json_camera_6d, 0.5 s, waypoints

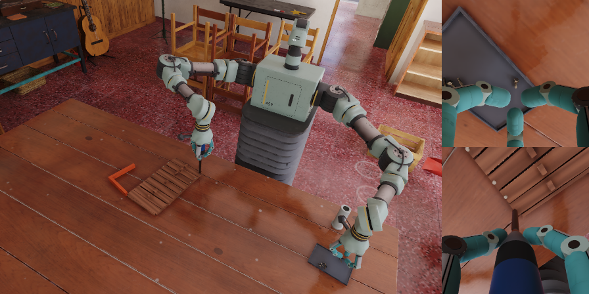R -89 34 1291, -9 75 65, 20 -62 75, 21, tips 0 -18 146, 17 9 146, -17 8 146. L 451 407 1077, -8 77 64, 72 -40 57, 14, tips 0 15 133, 13 -7 133, -13 -8 133. Base. Camera 997, 8 -77 -64
{"right": {"position": [-0.089, 0.034, 1.291], "rotation": [-0.975, -0.202, 0.097, 0.204, -0.625, 0.754], "gripper": 0.021, "thumb": [0.000, -0.018, 0.146], "index": [0.017, 0.009, 0.146], "middle": [-0.017, 0.008, 0.146]}, "left": {"position": [0.451, 0.407, 1.077], "rotation": [-0.694, -0.500, 0.519, 0.716, -0.402, 0.571], "gripper": 0.014, "thumb": [0.000, 0.015, 0.133], "index": [0.013, -0.007, 0.133], "middle": [-0.013, -0.008, 0.133]}, "base": [0.000, 0.000, 0.000]}

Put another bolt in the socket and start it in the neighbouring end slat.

{"right": {"position": [-0.089, 0.037, 1.291], "rotation": [-0.975, -0.203, 0.096, 0.204, -0.624, 0.754], "gripper": 0.006, "thumb": [-0.002, 0.001, 0.135], "index": [-0.011, -0.005, 0.127], "middle": [0.012, -0.006, 0.126]}, "left": {"position": [0.452, 0.407, 1.078], "rotation": [-0.694, -0.500, 0.519, 0.716, -0.402, 0.571], "gripper": 0.014, "thumb": [0.000, 0.015, 0.133], "index": [0.012, -0.007, 0.133], "middle": [-0.013, -0.008, 0.133]}, "base": [0.000, 0.000, 0.000]}
